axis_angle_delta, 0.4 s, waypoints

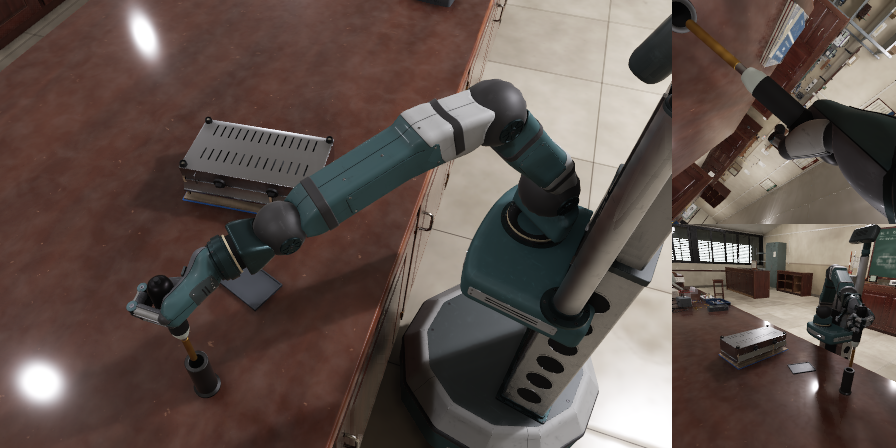R 484 664 288, 92 38 -13, -39 91 -12, 0, tips 35 62 104, 20 35 71, 6 34 70. Base. Camera 13 847 944, 34 -53 -78, -84 -53 -1

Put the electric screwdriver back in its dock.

position: 0.0 -0.2 -5.1; rotation: -0.27 0.95 0.17 0.3; thumb: -0.1 0.3 -0.1; index: 0.1 1.1 -1.6; middle: 0.0 1.0 -1.4
base: 0.0 0.0 0.0
